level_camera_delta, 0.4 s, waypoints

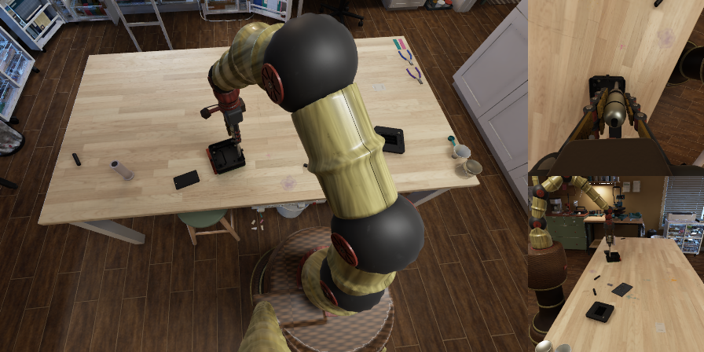R -105 748 515, 1 100 2, 43 1 -90, 32. Base. Camera 965, 0 91 42, 100 0 0

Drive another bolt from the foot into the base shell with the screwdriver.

R500512500500499500468 B500500500
